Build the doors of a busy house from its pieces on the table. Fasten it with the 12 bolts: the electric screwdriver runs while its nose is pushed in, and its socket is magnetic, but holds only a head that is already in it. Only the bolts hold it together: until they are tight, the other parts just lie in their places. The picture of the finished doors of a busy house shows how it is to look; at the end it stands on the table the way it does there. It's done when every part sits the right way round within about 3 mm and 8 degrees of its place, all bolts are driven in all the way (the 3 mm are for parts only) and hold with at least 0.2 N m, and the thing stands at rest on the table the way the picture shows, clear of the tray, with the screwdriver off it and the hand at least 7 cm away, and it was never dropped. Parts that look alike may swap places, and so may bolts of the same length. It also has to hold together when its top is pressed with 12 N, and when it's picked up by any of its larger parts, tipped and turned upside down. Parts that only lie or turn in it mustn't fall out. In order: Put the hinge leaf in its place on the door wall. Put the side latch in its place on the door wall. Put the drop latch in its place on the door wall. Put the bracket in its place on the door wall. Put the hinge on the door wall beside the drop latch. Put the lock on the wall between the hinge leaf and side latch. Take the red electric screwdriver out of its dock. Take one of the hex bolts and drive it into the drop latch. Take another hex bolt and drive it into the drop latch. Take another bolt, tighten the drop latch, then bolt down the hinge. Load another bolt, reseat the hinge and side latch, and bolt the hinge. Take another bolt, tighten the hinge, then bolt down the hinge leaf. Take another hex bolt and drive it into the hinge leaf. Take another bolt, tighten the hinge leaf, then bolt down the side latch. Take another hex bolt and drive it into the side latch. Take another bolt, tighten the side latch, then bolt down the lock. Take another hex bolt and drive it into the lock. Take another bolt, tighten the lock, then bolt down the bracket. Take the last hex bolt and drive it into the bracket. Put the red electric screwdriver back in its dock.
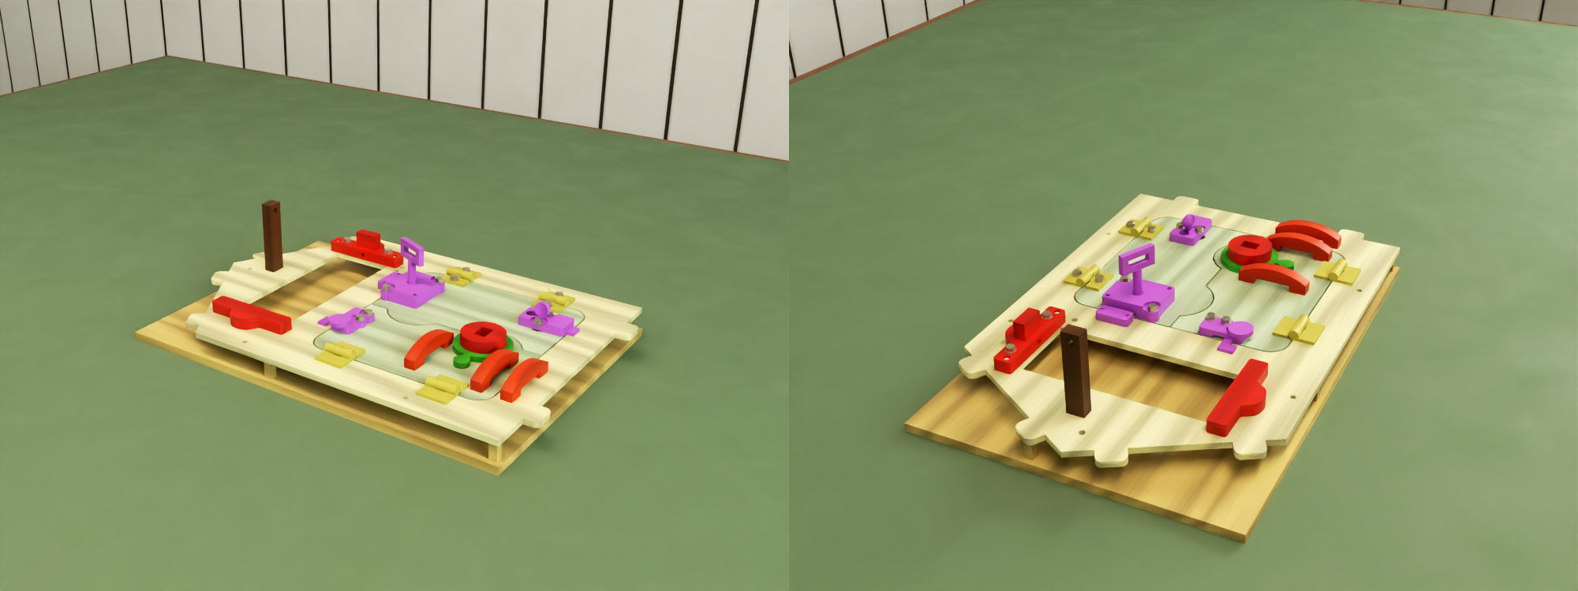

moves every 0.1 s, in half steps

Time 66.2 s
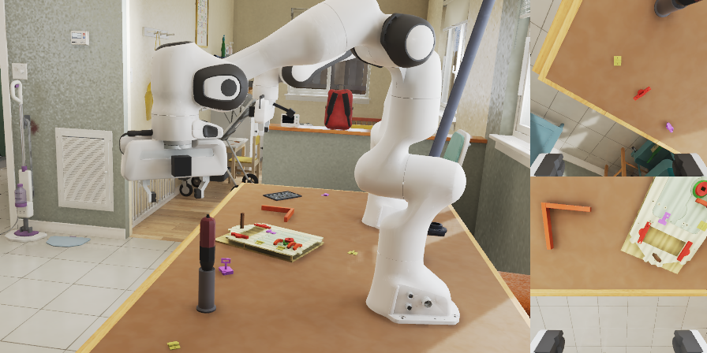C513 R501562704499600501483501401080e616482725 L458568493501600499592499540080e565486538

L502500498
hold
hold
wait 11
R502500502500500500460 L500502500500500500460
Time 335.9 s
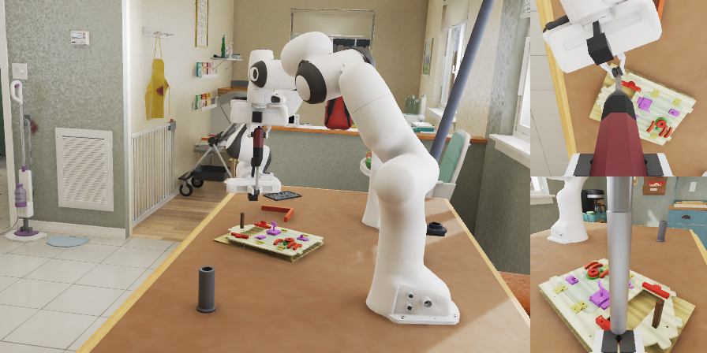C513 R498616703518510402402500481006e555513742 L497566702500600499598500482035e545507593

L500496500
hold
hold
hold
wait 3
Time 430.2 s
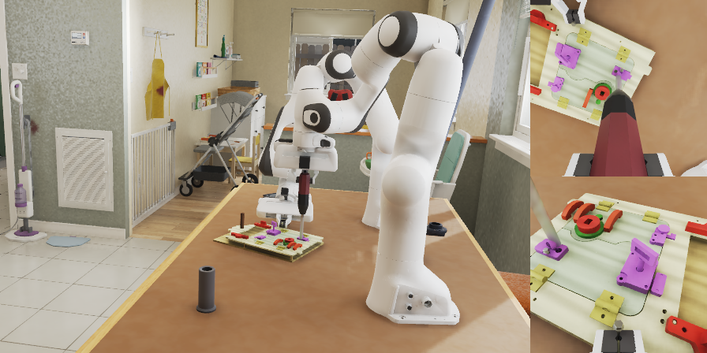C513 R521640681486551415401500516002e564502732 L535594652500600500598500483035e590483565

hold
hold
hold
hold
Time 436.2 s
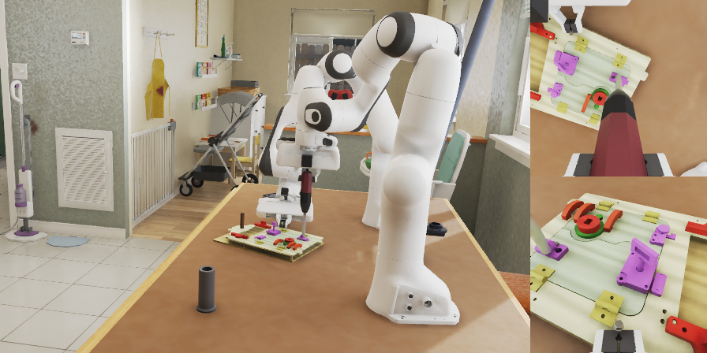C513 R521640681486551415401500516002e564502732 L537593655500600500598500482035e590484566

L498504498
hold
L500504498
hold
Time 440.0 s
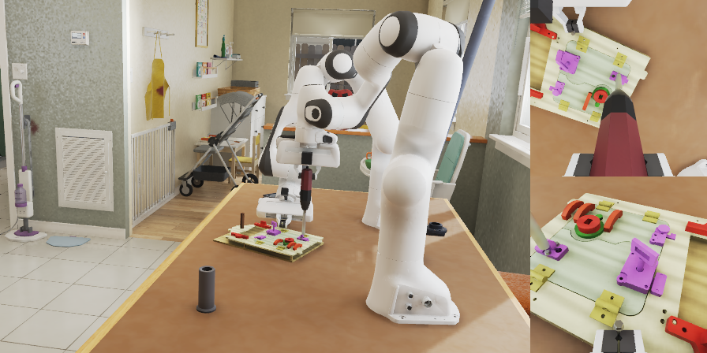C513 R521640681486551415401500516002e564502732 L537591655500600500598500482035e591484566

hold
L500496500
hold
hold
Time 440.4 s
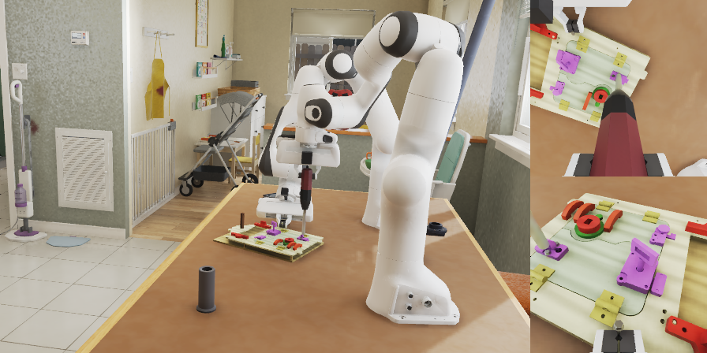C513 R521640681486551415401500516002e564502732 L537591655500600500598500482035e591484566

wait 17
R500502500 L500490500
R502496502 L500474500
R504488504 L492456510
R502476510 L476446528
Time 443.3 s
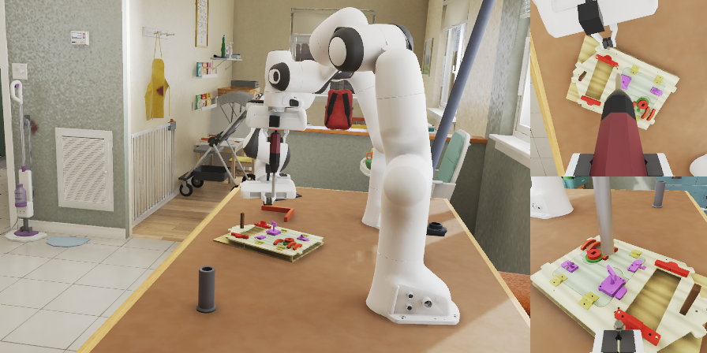C513 R508621696507529405400503493002e565503743 L510565682500600499598500482035e561490576

R462480528476486500500 L444466560
R470484522480490500500 L456470556
R474486516484492500500 L468476552
R480490512488494500500 L476484546
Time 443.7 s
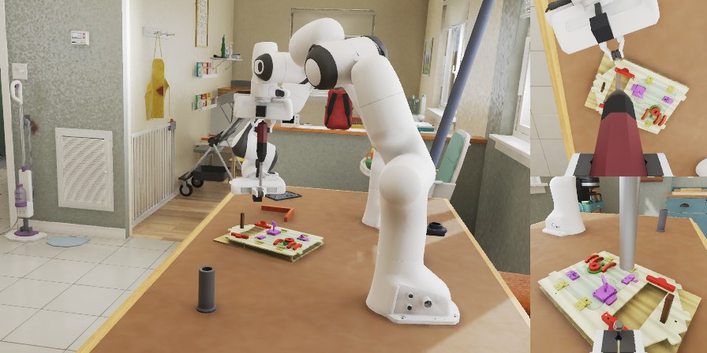C513 R501617701516515403401501484002e559510748 L500559694500600499598500482035e549500585

R484492508490496500500 L484490538
R488494506 L492494534
R492496502496498500500 L494498528
L496500518
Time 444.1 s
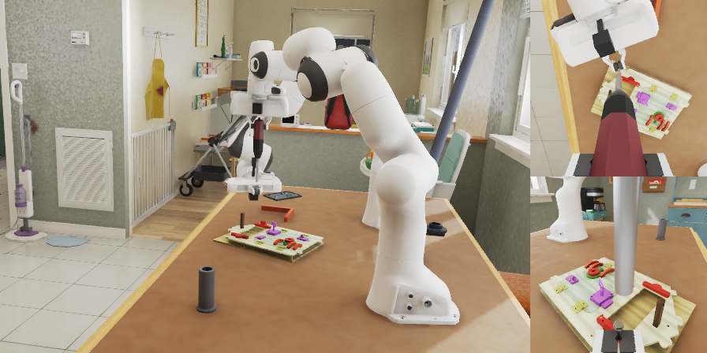C513 R498616703518511402402500482002e557513750 L497558701500600499598500482035e546506592

R500500500498500500500 L496498512
R500500500
hold
hold
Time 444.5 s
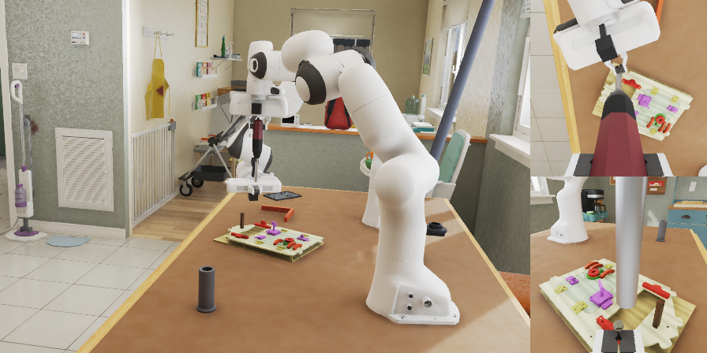C513 R498616703518510402402500482002e557513750 L496559703500600500598500482035e545507593

hold
hold
hold
hold
hold
hold
hold
hold
hold
hold
hold
L500498500
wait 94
L502502498
L502510496
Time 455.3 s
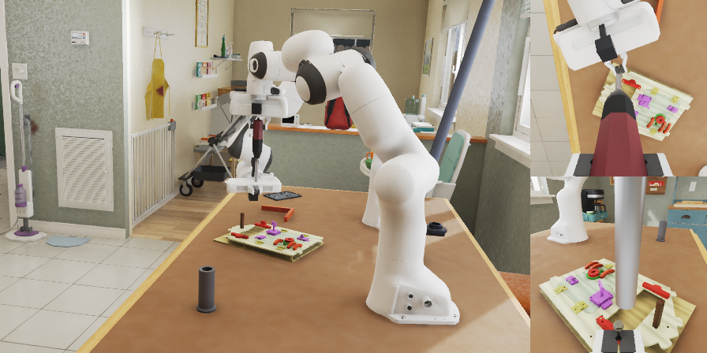C513 R498616702518510402402500482002e557513750 L497559702500600500598500482035e545507593

L502514496
L502514496
L504510496
L504508498
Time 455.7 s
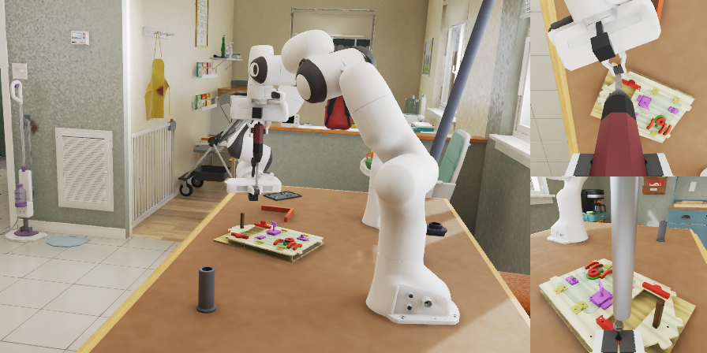C513 R498616703518510402402500482002e557513750 L497562702500600499598500482035e545506592

R500498500 L502506500
L500504500
L500502500
L502502500
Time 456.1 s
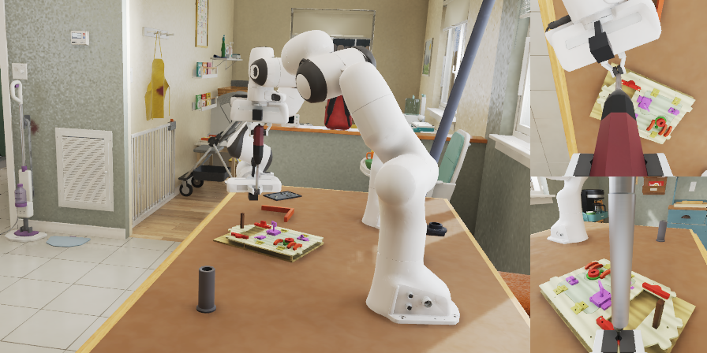C513 R498616703518510402402500482002e557513750 L497564702500600500598500482035e545506592

L502502500
L502502500
L500504498
L500506498
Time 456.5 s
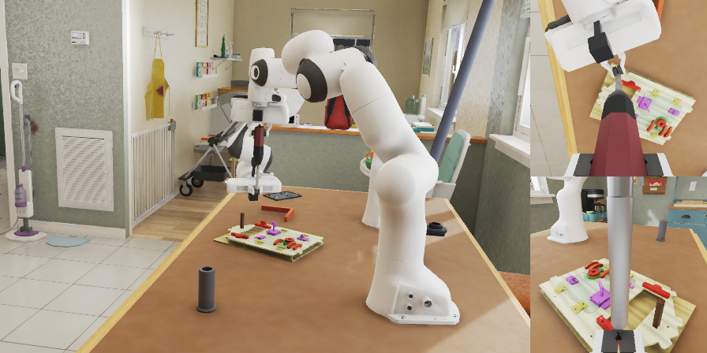C513 R498616703518510402402500482002e557513750 L498564702499600500598501482035e545506592

L500506498
L500508500
L500508500
L500508500
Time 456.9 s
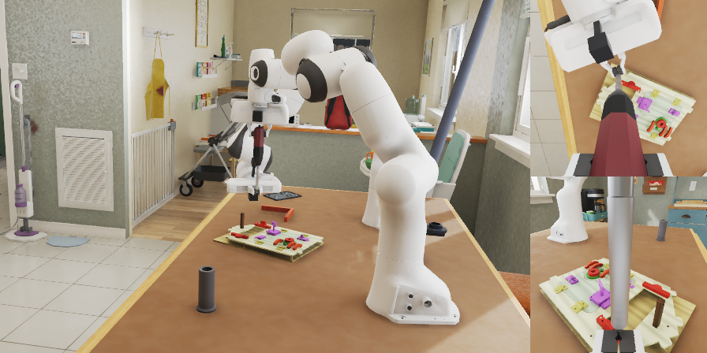C513 R498616703518510402402500482002e557513750 L498565701500600500598500482035e545506591

L502508500
L500510498
L500510498
hold
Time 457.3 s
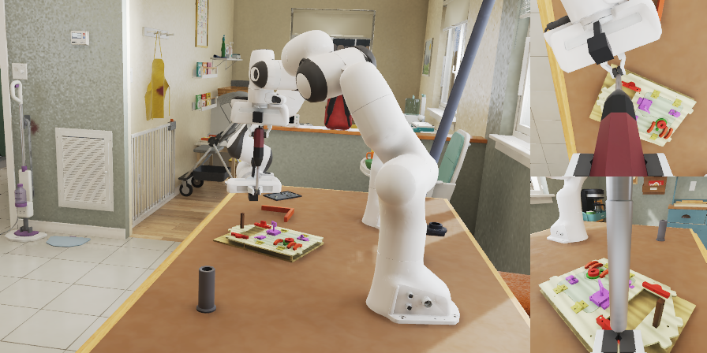C513 R498616702518510402402500482001e557513750 L498566702500600500598501482035e545506591

L500508498
hold
L500508500
hold
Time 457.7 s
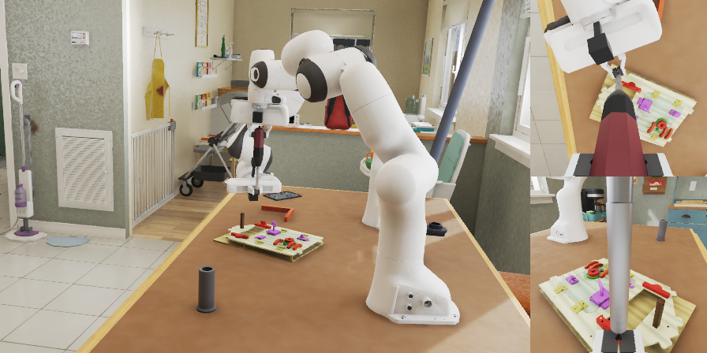C513 R498616702518510402402500482002e557513750 L498566702499600500598501482035e545506591

hold
L500502498
L500500498
L500498498
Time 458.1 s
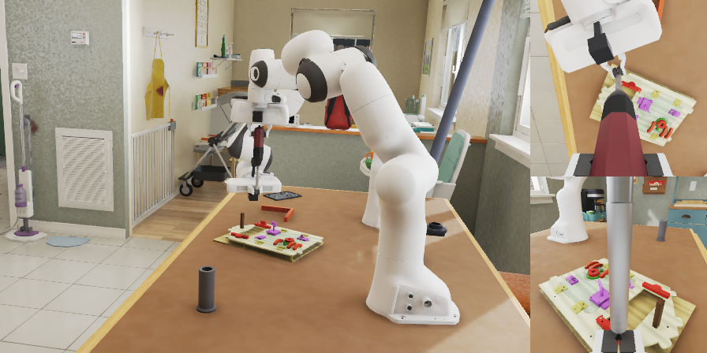C513 R498616702518510402402500482002e557513750 L498565702499600500598501482035e545506591

hold
hold
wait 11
L500498500
L500494500
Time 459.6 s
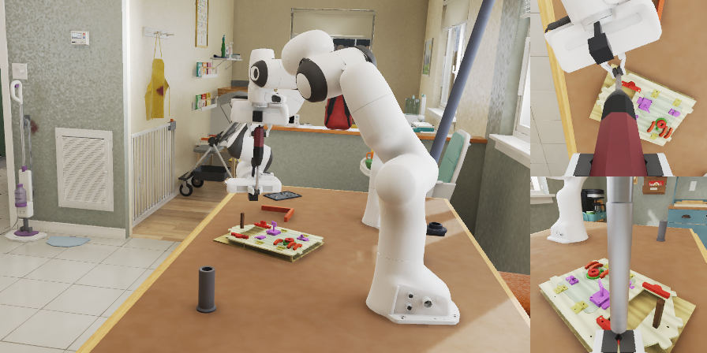C513 R498616702518510402402500482002e557513750 L498565702499600500598501482035e545506591

L500492500
L500492500
L500488502
L498486502
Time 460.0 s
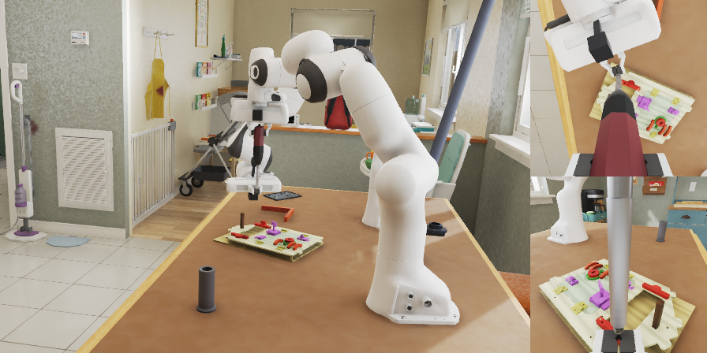C513 R498616703518510402402500482002e557513750 L497564702500600499598500482035e545506592

L498482504
L498478504
L500478504
R500502500 L496482504
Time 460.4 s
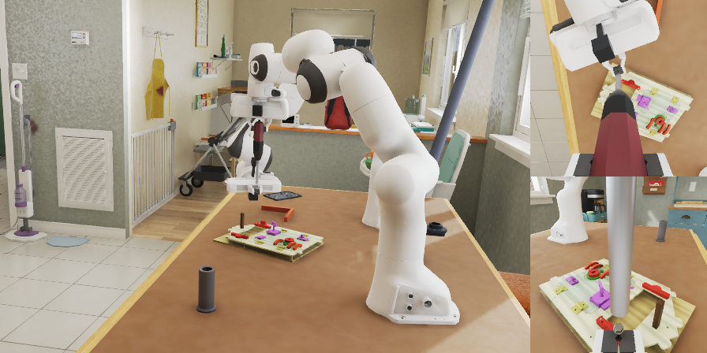C513 R498616703518510402402500482002e557513750 L497560702500600500598500482035e546507593

L498490502
hold
hold
hold
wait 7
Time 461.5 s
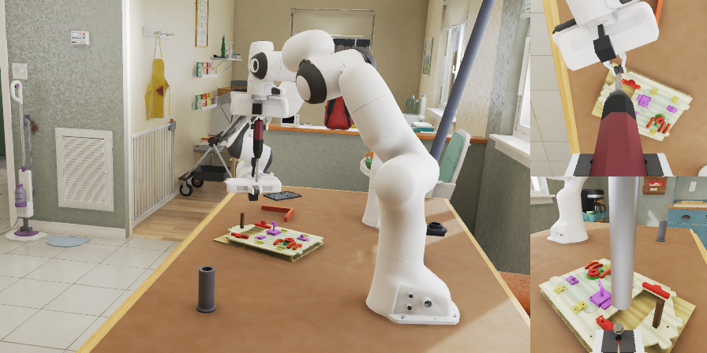C513 R498616703518510402402500482002e557513750 L497559703500600500598500482035e546507593

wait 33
R500500500504500502500
R498500502510500502500
R498500500516500502500
R500500500518500504500
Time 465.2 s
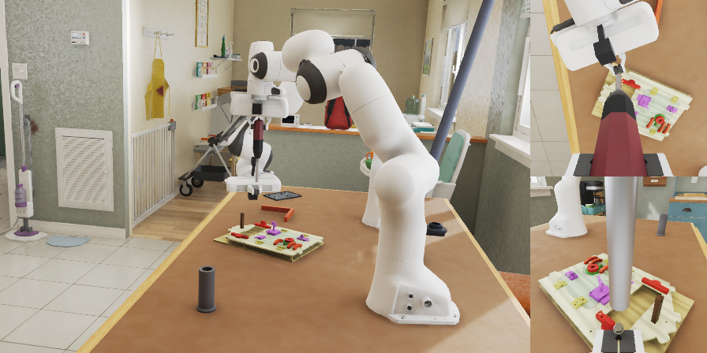C513 R498616703518516403402500482002e559511749 L497559703500600500598500482035e546507593

R500500500518500504500
R498500502516500502500
R500500502512500502500
R500498502510500502500
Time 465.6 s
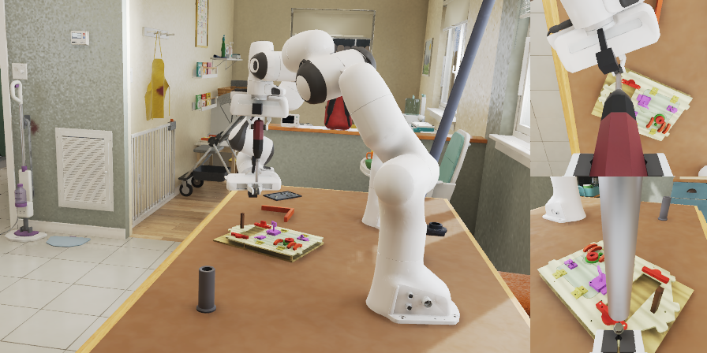C513 R498616703518528405402500482002e561507746 L497559703500600500598500482035e545507593

R500500502508500502500
hold
R500500500502500500500
R500500498502500500500
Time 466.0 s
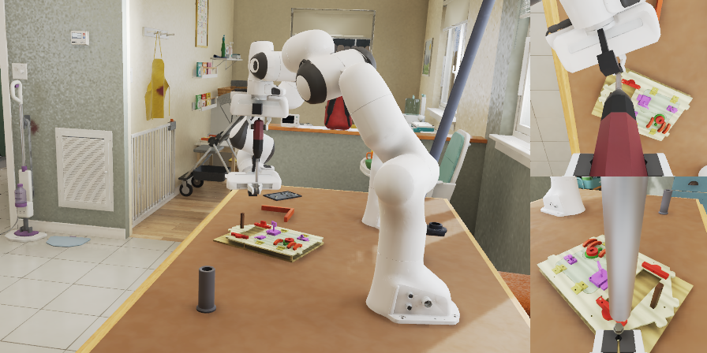C513 R498616703517531407402500482002e562506745 L497559703500600500598500482035e546507593

hold
R500500500
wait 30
L498500500
L498508498
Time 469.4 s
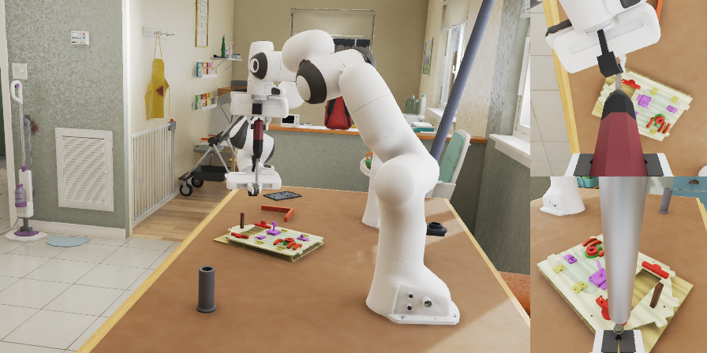C513 R498616703517532407402500482002e563506745 L497559703500600500598500482035e545507593

L500516496
L502516496e492500492
L502510496
L500508498
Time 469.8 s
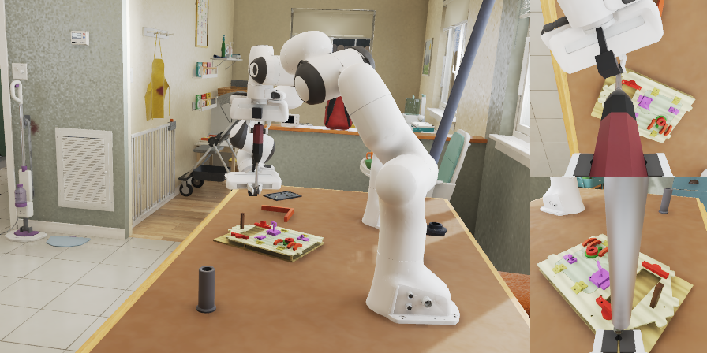C513 R498616703517532407402500482002e563506745 L497563702499600499598500482035e544507592

R500498500 L500506500
L500506500
L500504500
hold
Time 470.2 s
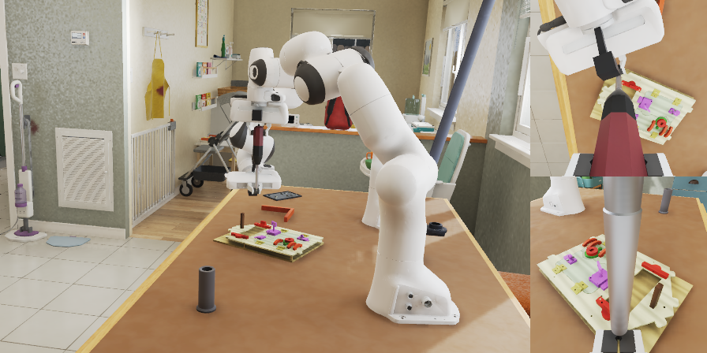C513 R498616703517532407402500482002e563505745 L497564702500600500598500482035e544507592

hold
L502500500
L502502500
L500502498
L498504498
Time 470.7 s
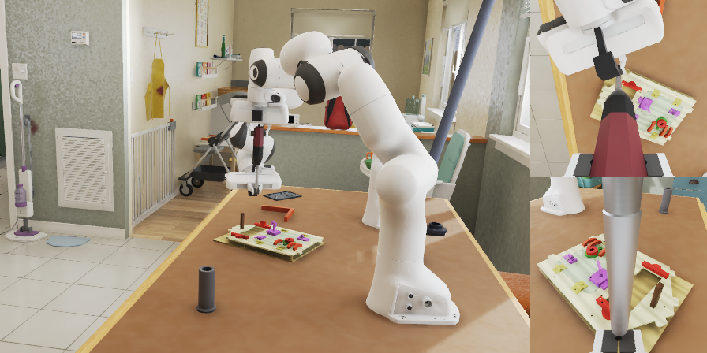C513 R498616703517532407402500482002e563505745 L497565702499600500598501482035e544507592

L498506498
L500508500
L500508502
L500508502
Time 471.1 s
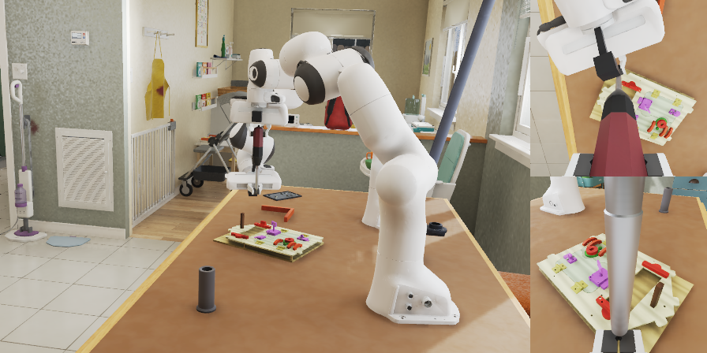C513 R498616703517532407402500482002e563506745 L497565702500600500598500482035e544507592

L500510500
L500510500
L500508498
L500508498
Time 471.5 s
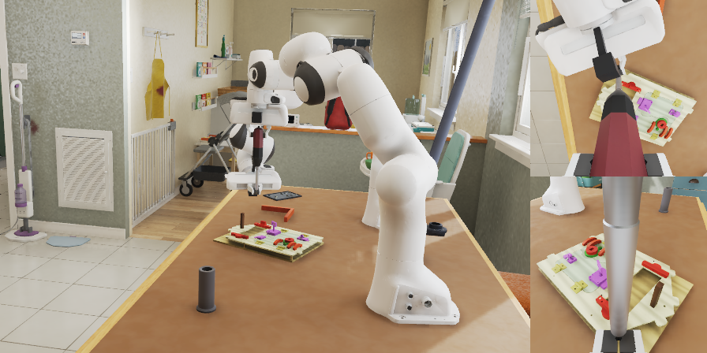C513 R498616703517532407402500482002e563506745 L497566702500600500598500482035e544507592

hold
hold
hold
hold
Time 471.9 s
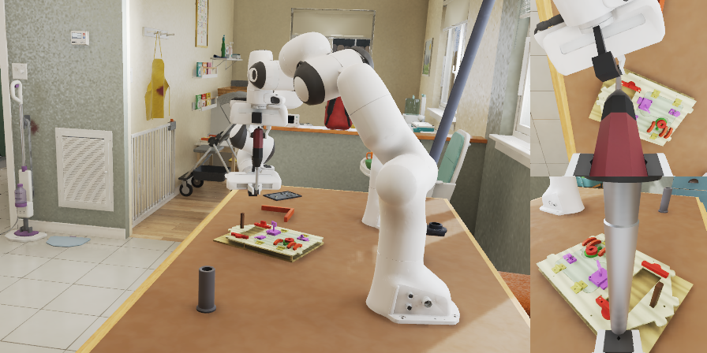C513 R498616703517532407402500482000e563505745 L497566702500600499598500482035e544507592

L500500500
L498498500
L500494502
L500496502
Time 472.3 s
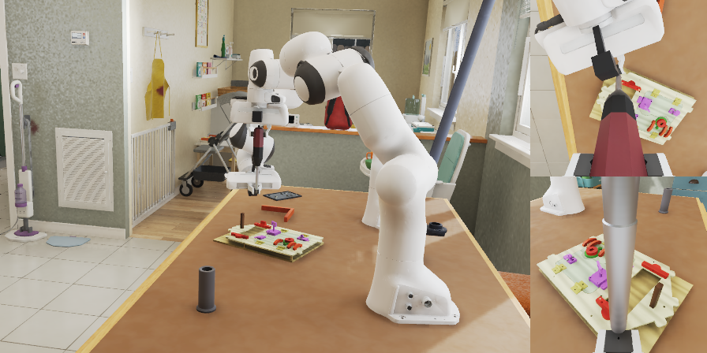C513 R497616703517532407402500482000e563505745 L497565702500600499598500482034e544507592

hold
R500502500
R500500500 L500498500500500500500
hold
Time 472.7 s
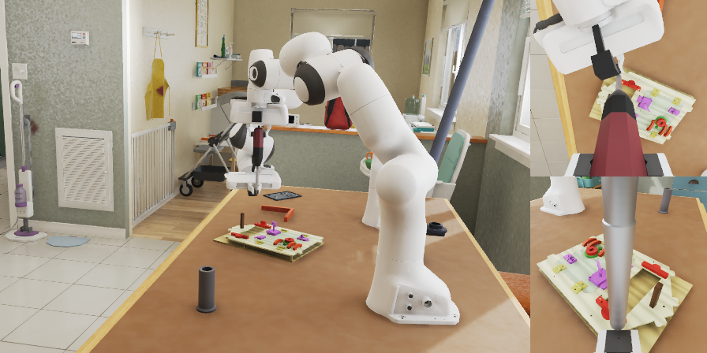C513 R497616703517532407402500482000e563506745 L497566702500600498598500482035e544507592

hold
hold
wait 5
L502498500502500502500
hold
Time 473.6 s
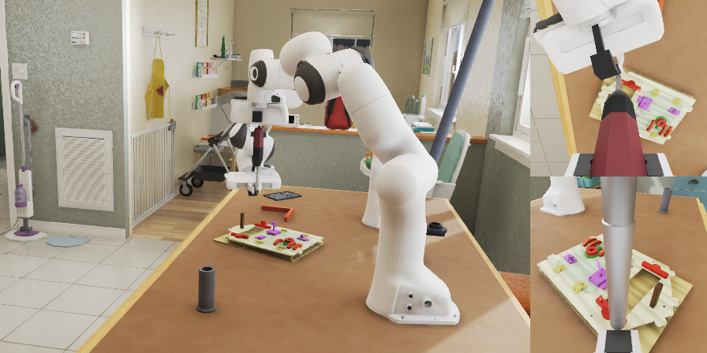C513 R497616703517532407402500482000e563505745 L497565701499600499598500482035e544507592

L502498502
hold
hold
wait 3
R498500506500500500514 L500492502
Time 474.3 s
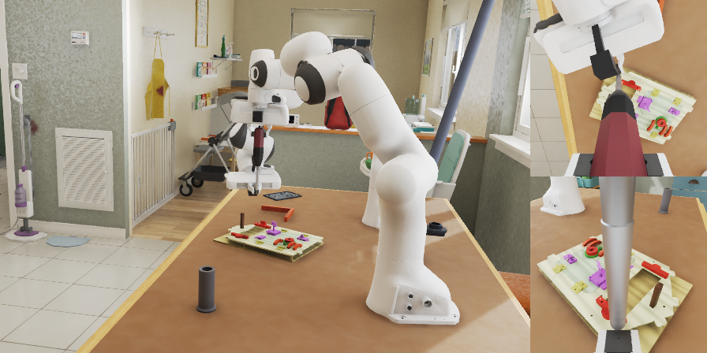C513 R497616703517532407402500482000e563505745 L498565702499600499598500482035e544507592

R496502520500500500512 L498480502
R494504532 L498472502
R494502536 L498472502
R494500532 L500480502
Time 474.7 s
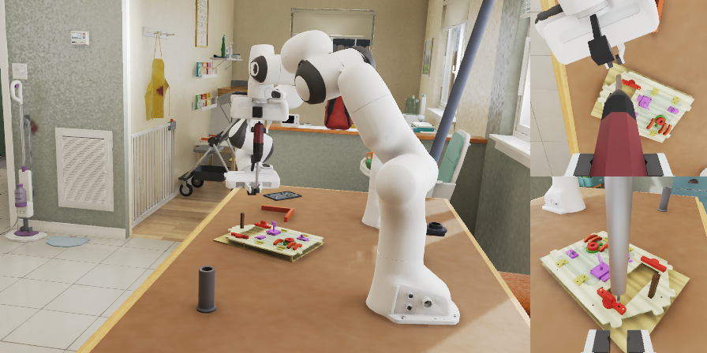C513 R496616709517532407402500482012e562507747 L497561702499600499598501482035e545507592

R496502528 L498484502
R496502522 L498488500
R496502514
R498502508 L500496500
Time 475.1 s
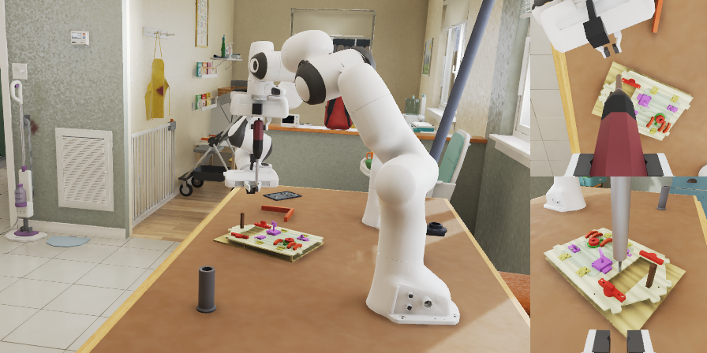C513 R495617714517532407402500482012e562508749 L497559702499600499598501482035e545507592

hold
hold
hold
hold
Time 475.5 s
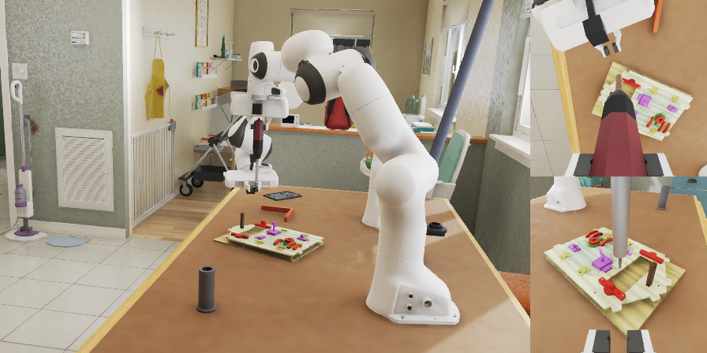C513 R495617714517532407402500482012e561508749 L497559702499600499598501482035e545507593

hold
hold
hold
hold
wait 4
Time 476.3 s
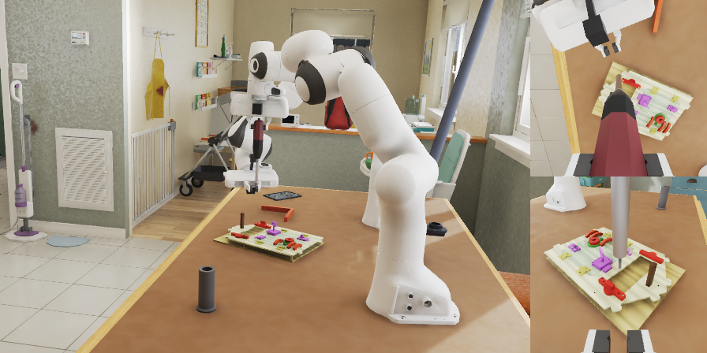C513 R495617714517532407402500482012e561508749 L497559702499600499598501482035e545507593

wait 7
R500500500500500500497
R502500504502498504500 L506500494
R504502512502496510500 L512506484
R508504522504494520500 L524512474
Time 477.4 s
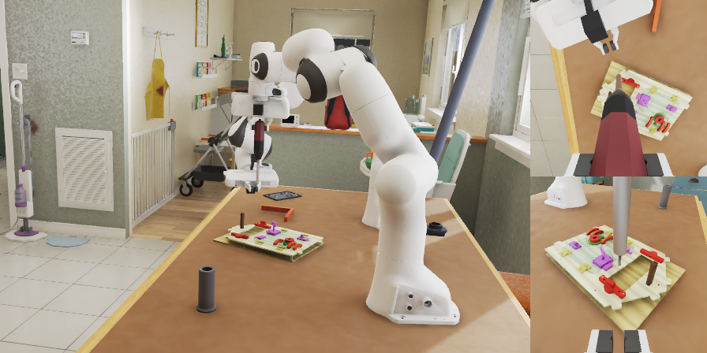C513 R496617715517533407402496480008e562508749 L498560701499600499598501482035e546505591

R512508530506490530500 L538518462
R516506540508484540500 L552524454
R522508550510480548500 L560530446
R524508558510476554500 L566532438
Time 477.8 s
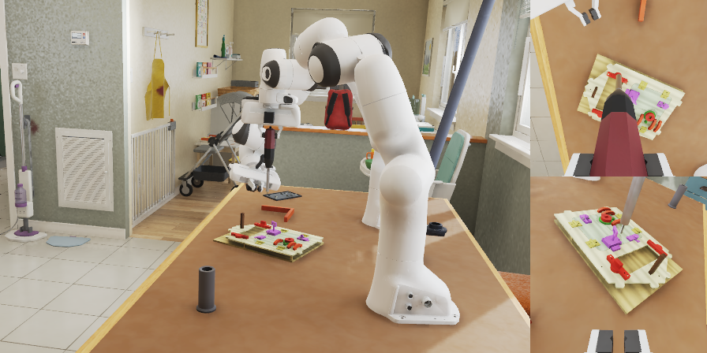C513 R499619724516543411410470469008e565505750 L509566691499600500598501482035e554496581

R526512558512474554500 L566530434
R526512558512472552500 L566532436
R528512556512468552500 L562534438
R528510558514466552500 L560534440
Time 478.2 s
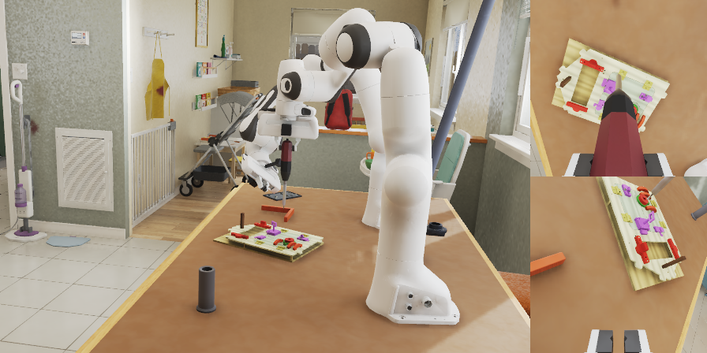C513 R505622737514556418438441449008e570501751 L523574678499600500598501482035e570487573

R524508556514466550500 L556532438
R522508558514464548500 L550528444
R524508558514462546500 L540524452
R526508558514460544500 L530522462
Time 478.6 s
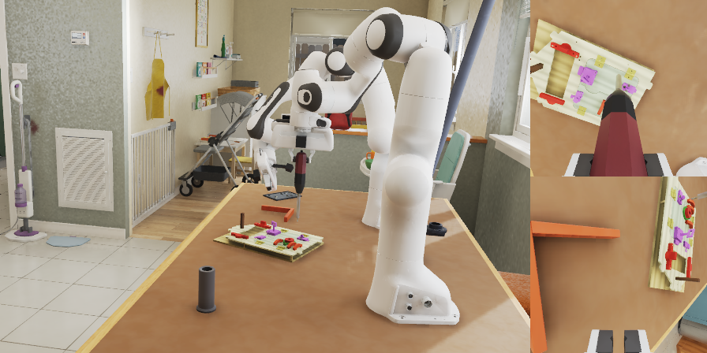C513 R509623748512567427474431432008e575498751 L533580667499600500598501482035e585484568

R526508560514458542500 L524520470
R526510558514456542500 L518518478
R524510558516456540500 L510518490
R524510556516454538500 L504516496
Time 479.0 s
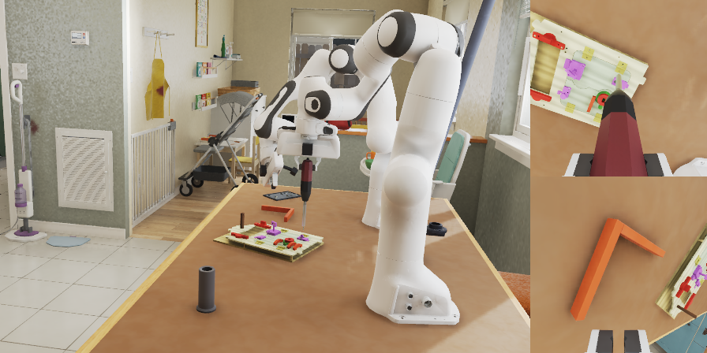C513 R515625762509579440526439425008e579495752 L537585661499600500598501482035e590484566

R524510554516452536500 L502514500
R526510556516452534500 L502508500
R526510558516450532500
R526510560516448530500
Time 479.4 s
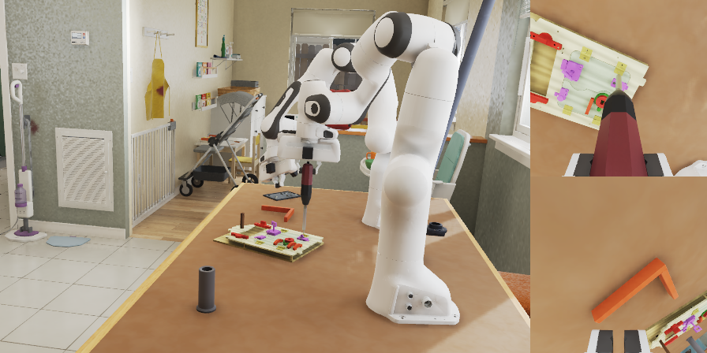C513 R520627774507588452567460437008e583494753 L538588661499600499598501482035e589484567

R524510558516448528500
R524510560518448526500
R524510560518446524500
R524508562518446522500
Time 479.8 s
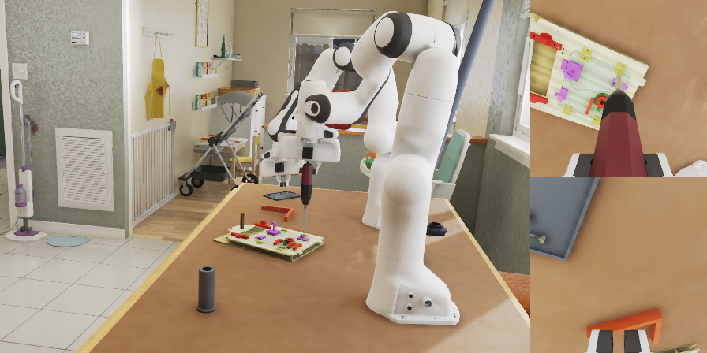C513 R526629787505594466593483467008e585493754 L538588661499600499598501482035e589484567

R524510560518444520500
R524510558520444518500
R524510556520444516500
R524510556520444512500
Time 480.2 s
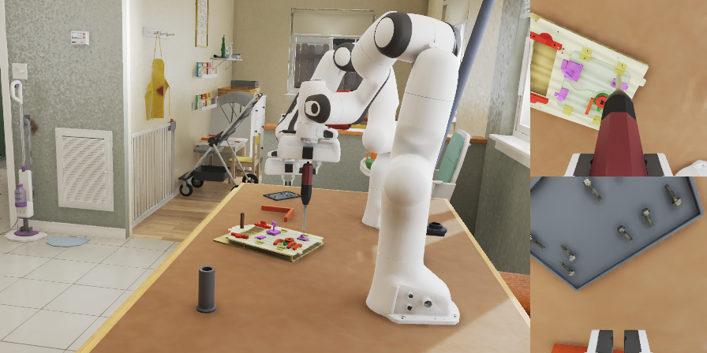C513 R530631798503598479600498503008e587493757 L538588661499600499598501482035e589484567

R522510552520444510500
R518508542518448508500
R514506532516454506500
R512508528512466504500
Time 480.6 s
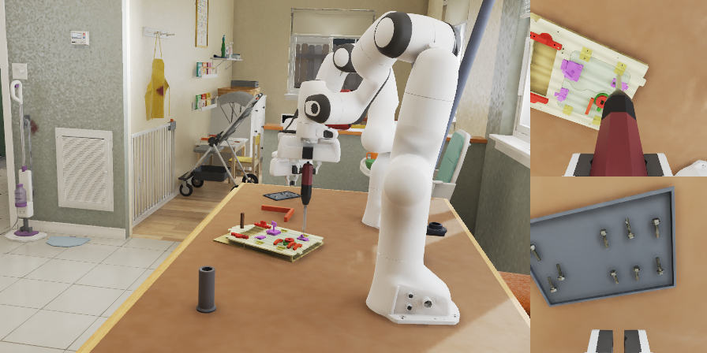C513 R535633809501600495588502547008e588494759 L538588661499600499598501482035e589484567

R512512528508482502500
R510518524504492500500
R506522514
R504520506
